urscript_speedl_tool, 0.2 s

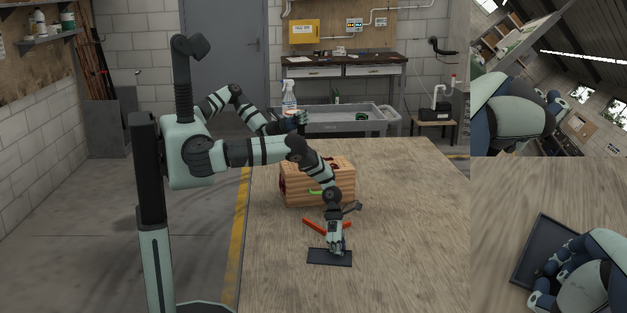R 330 890 1410, 32 95 -1, -44 14 -89, 0, tips 15 30 90, 15 49 91, 5 37 62, -8 34 55. L 243 495 1759, 12 -31 -95, -95 23 -19, 0, tips 32 -54 86, 17 -30 64, 5 -28 61, -8 -26 55. Base. Camera 892, -2 34 94, 100 5 0

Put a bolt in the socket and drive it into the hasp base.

speedl(in_tool([0.001, 0.003, 0.004, 0.00, 0.00, 0.00]), a=5) # right
rq_move(255) # right
set_thumb([0.000, 0.020, -0.012]) # right
set_index([0.001, -0.021, -0.016]) # right
set_middle([-0.001, 0.001, -0.006]) # right
set_ring([0.000, 0.000, -0.007]) # right
speedl(in_tool([0.000, 0.000, 0.000, 0.00, 0.00, 0.00]), a=5) # left
rq_move(255) # left
set_thumb([0.000, 0.000, 0.000]) # left
set_index([0.000, 0.000, 0.000]) # left
set_middle([0.000, 0.000, 0.000]) # left
set_ring([0.000, 0.000, 0.000]) # left
set_base([0.000, 0.000, 0.00])
